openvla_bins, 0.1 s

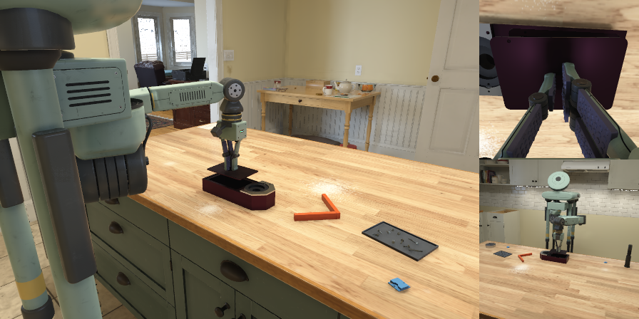R -24 17 1083, 1 94 33, -76 -21 61, 7. Base. Camera 1222, -1 -95 -32

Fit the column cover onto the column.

128 130 128 129 129 129 0 128 128 128
